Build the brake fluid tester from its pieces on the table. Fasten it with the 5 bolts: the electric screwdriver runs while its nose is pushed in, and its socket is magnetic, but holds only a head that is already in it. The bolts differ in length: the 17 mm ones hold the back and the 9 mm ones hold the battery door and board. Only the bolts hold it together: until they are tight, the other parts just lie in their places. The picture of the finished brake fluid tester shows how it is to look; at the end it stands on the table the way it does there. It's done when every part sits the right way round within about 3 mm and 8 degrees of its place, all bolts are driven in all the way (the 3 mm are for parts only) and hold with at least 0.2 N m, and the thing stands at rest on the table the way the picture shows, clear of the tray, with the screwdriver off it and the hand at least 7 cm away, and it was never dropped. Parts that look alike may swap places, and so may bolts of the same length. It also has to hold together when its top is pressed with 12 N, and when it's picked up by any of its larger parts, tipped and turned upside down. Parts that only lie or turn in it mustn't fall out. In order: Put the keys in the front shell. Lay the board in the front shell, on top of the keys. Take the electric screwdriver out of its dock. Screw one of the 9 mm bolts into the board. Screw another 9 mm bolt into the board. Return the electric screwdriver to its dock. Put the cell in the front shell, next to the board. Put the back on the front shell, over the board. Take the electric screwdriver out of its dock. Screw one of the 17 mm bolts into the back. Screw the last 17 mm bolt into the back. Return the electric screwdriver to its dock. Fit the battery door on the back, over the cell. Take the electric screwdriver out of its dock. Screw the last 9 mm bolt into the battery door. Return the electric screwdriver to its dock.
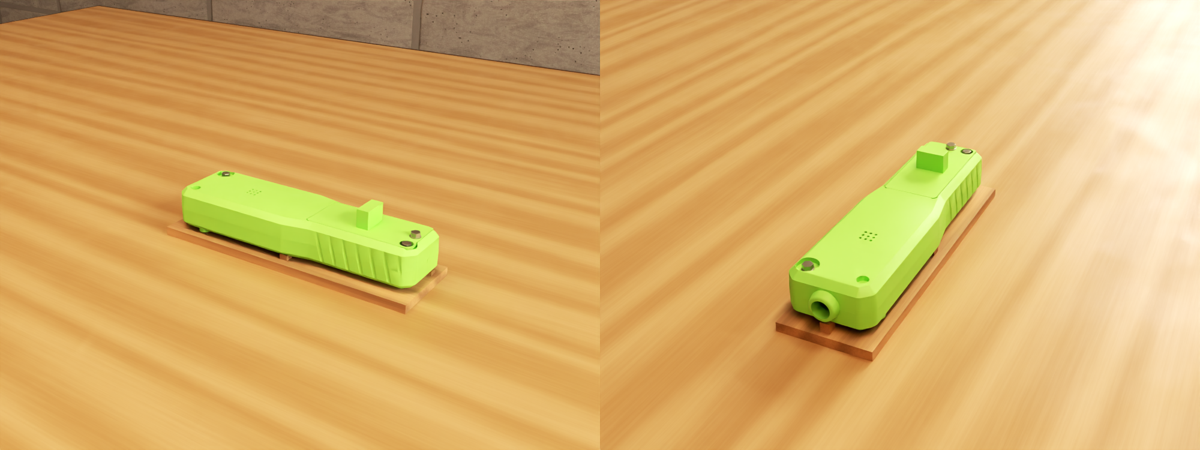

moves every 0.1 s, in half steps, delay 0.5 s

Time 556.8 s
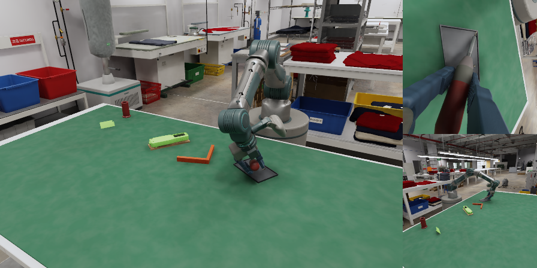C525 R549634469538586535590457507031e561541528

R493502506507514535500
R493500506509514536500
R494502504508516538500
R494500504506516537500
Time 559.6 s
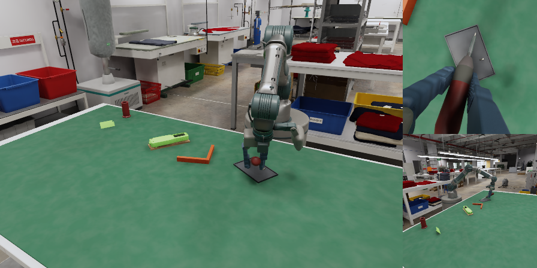C525 R547631465505597525599497489031e571531532

hold
hold
hold
hold
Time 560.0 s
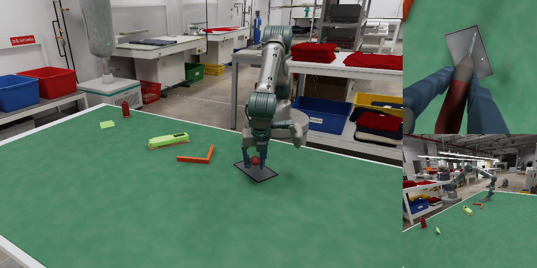C525 R547631465507597525599495490031e571531532

hold
hold
hold
hold
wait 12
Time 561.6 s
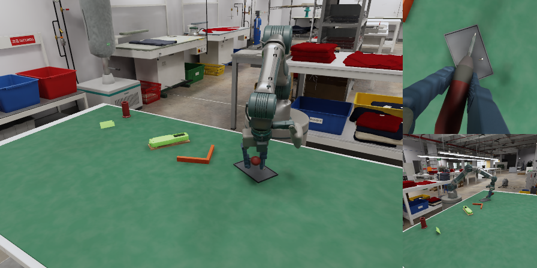C525 R548631465507597525599495490031e571531532

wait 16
R499492502
R498478504
R495458507497500501500
R484434517493500501500
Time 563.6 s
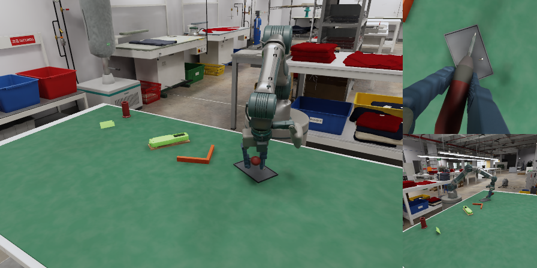C525 R548631465507597525599495490031e571531532

R472424531486502503500
R450432553479502504500
R434450570472504505500
R425466579470504505500
R425470581469504506500
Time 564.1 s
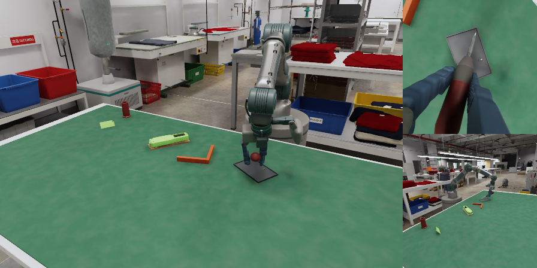C525 R546624466507597523599496490031e571528536

R427470580468504508500
R429466581468504508500
R433468582468504508500
R436472586469504506500
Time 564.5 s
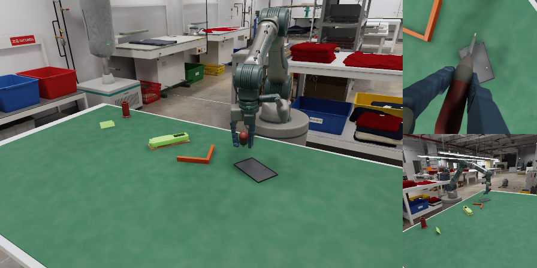C525 R534614479505600504599496488031e570513555

R438476591471504507500
R436476590470504509500
R434478589470504509500
R433478587470504509500
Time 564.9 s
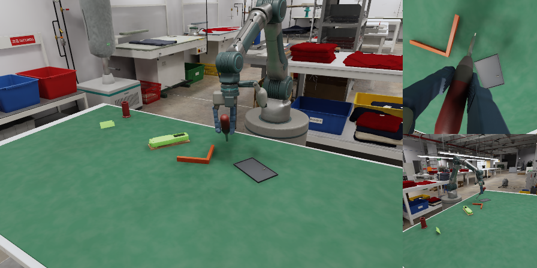C525 R520609495500598481599498487031e572504575

R435482588470504509500
R437486587470504509500
R441488584471504507500
R447490575475502507500
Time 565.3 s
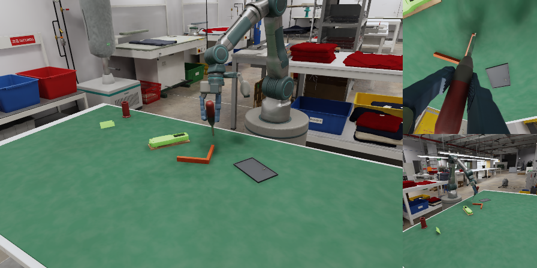C525 R506605513494591459599499485031e576500590

R459492561480502507500
R473496547484502506500
R486496533490502504500
R493496523495500502500
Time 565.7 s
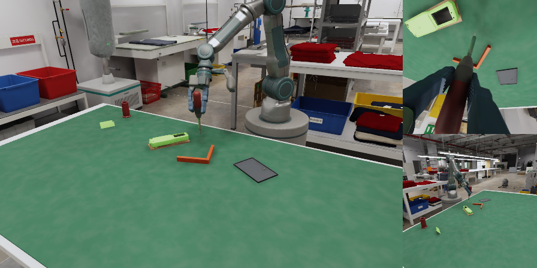C525 R493602530489580440598500482031e575499597

hold
hold
R502496501
hold
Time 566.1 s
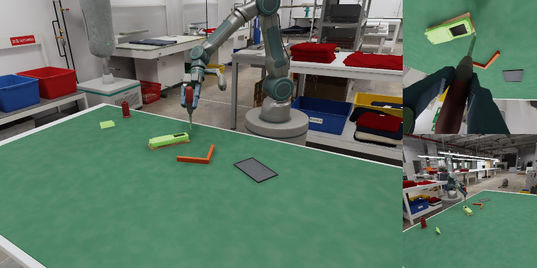C525 R486602540485571431598502481031e571500600

hold
R502496501499500502500
hold
hold
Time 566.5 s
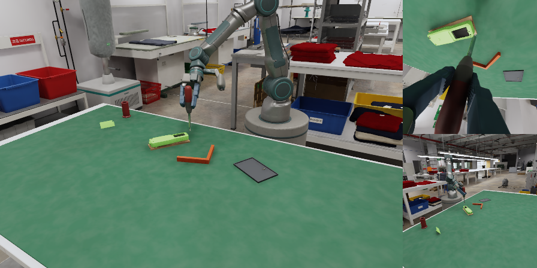C525 R486602541485571431598502481031e570500600

hold
hold
hold
hold
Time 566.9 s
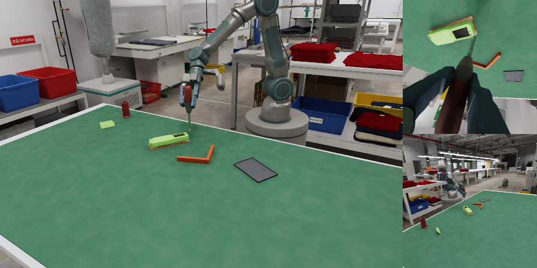C525 R485602542485570430598502481031e570500600

hold
hold
hold
hold
hold
R504496502
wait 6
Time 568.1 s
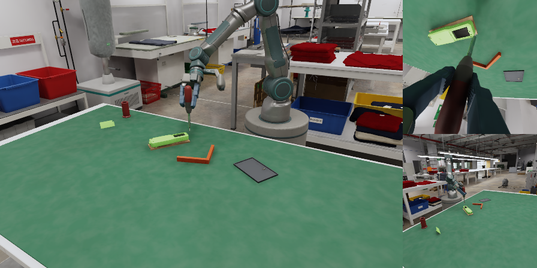C525 R486602542485570430598502481031e570500600

hold
hold
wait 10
R499496497
R491498490
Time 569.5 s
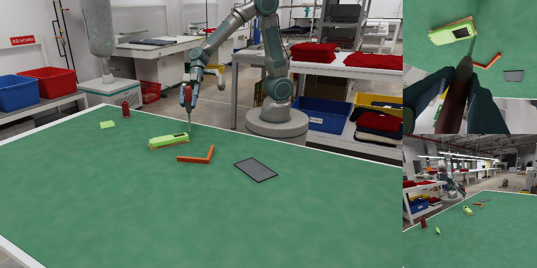C525 R486602542485570430598502481031e570500600

R487502486
R485508485
R488508488
R492506492
R498504499
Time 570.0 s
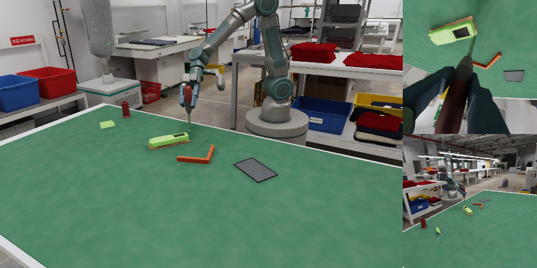C525 R485602541485570430598502481031e569500600

hold
R502498501
hold
hold
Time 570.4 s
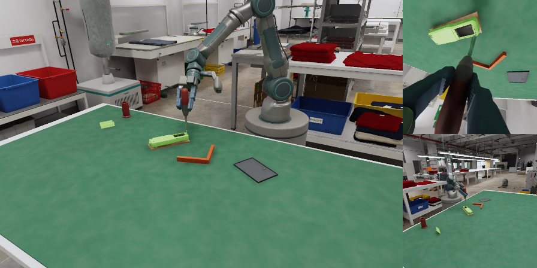C525 R482604538485570430598502481031e565501599

hold
hold
hold
R504498500
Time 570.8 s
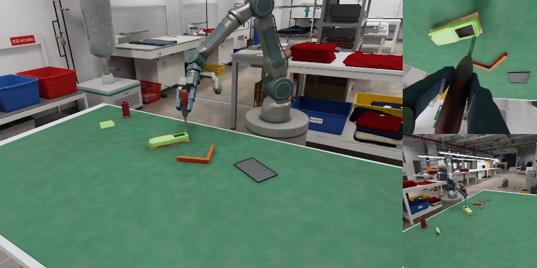C525 R481605538485570430598502481031e565502598

R504500500
R504502500
R502500501
R502502501
R502502501
R503504503
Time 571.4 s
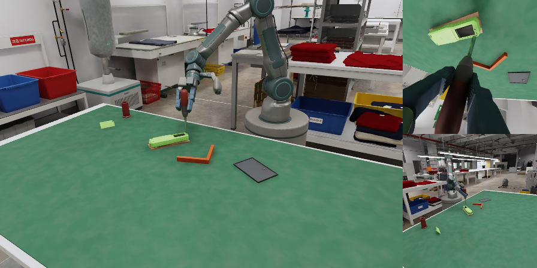C525 R481605538485570430598502481031e565502598

R503504503
R503506503
R502504501
R502502501
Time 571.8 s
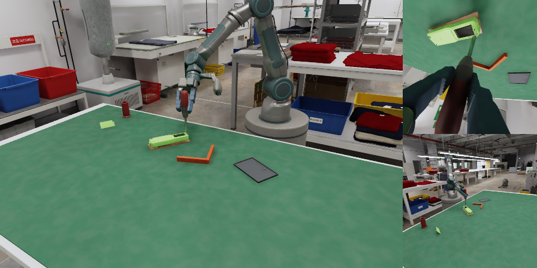C525 R481606537485570430598502481031e564502598

R502500501
R502502501
R502496501
hold
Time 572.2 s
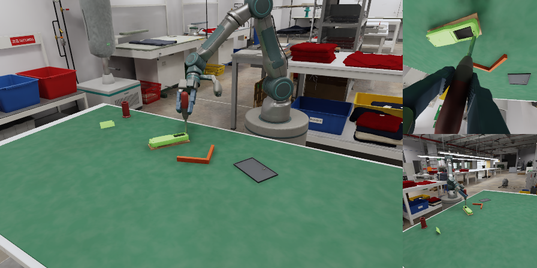C525 R482608538485570430598502481031e563502598

hold
hold
hold
hold
hold
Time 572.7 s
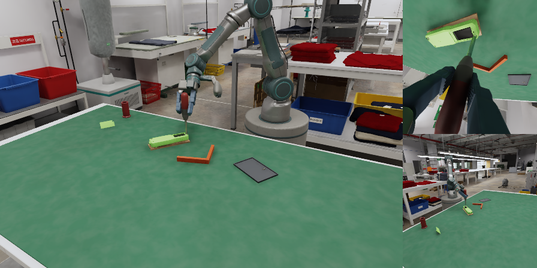C525 R482608538485570430598502481031e563502598

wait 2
R504502502
R504508502
R504512500
R504514500
R504512500500500500500
R504514500
R504516500
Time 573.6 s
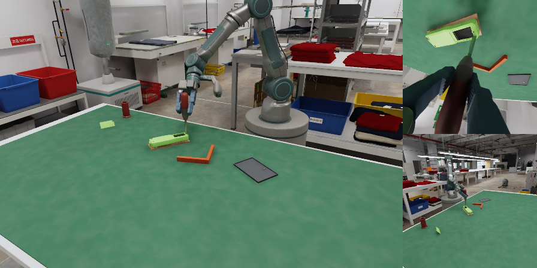C525 R482608538485570430598502481031e562502598

hold
R503516499
hold
R503518497
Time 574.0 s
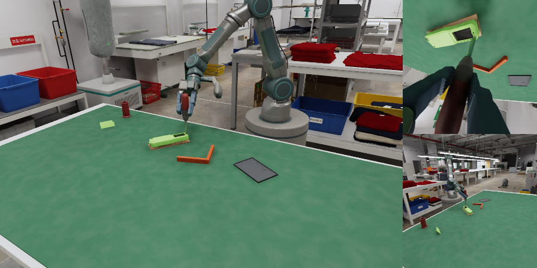C525 R482609538484570430598503481031e562502598

hold
hold
hold
hold
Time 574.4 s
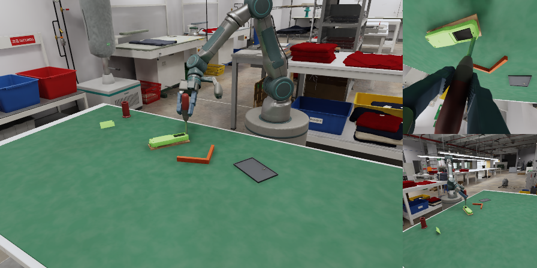C525 R482609538484570430598503481031e562502598

hold
R503518499
hold
hold
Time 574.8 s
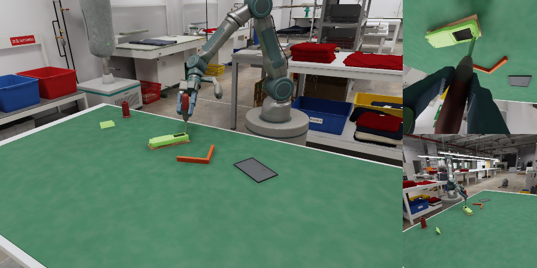C525 R482609537484570430598503481031e562502598

hold
hold
R505518498
hold
